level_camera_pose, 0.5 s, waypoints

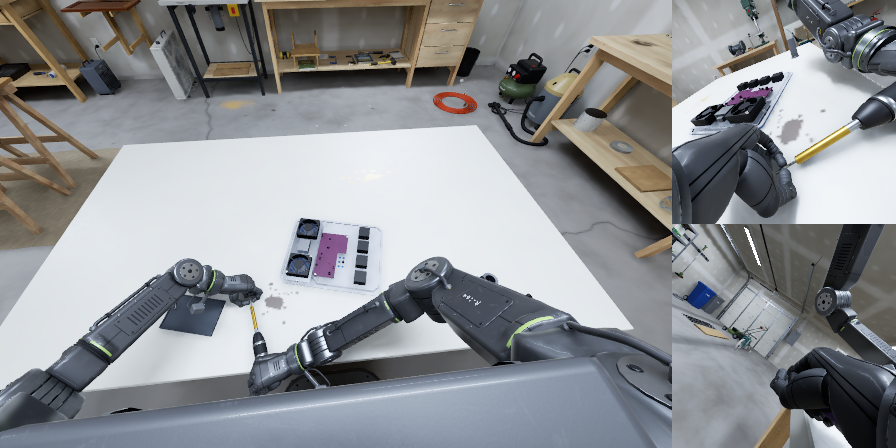R -193 696 17, -56 78 -28, -76 -62 -22, 0, tips 29 55 85, 17 34 55, 5 31 58, -8 25 56, -18 24 54. L -243 698 223, 16 95 -28, -88 1 -48, 0, tips 14 -32 89, 15 -48 91, 6 -37 53, -8 -37 47, -18 -35 43. Base. Head -6 54. Camera 1454, 0 81 59, 100 0 0
R452674254444578472424438478000t500500500i500500500m500500500r500500500l500500500 L439674306516595472412501452000t500500500i500500500m500500500r500500500l500500500 B500500500 E500500

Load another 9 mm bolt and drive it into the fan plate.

Rt499501500i499506493m500507487r499510487l499510485 Lt500501501m500500501
